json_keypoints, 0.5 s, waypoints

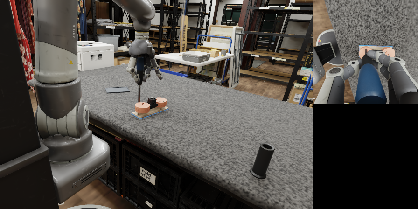R 478 68 185, 2 2 -100, 98 -20 2, 18, tips 0 -18 174, 30 13 175, 0 23 178, -30 102 174. Base. Camera -186 -488 427, 76 52 -40, 59 -81 7
{"arm": {"points": [475.3, 66.0, 304.6, 459.8, 72.0, 184.3, 496.7, 64.3, 185.1], "thumb": [0.0, -18.0, 174.2], "index": [30.3, 12.6, 175.4], "middle": [0.0, 23.0, 177.6], "ring": [-30.3, 102.1, 173.9]}, "base": [0.0, 0.0, 0.000]}

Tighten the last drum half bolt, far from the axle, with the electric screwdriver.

{"arm": {"points": [475.4, 66.4, 298.8, 466.7, 70.8, 178.7, 489.3, 66.1, 179.1], "thumb": [0.0, 3.7, 164.3], "index": [30.3, 3.7, 172.4], "middle": [0.0, -4.8, 165.7], "ring": [-30.3, 108.7, 169.3]}, "base": [0.1, 0.0, 0.000]}
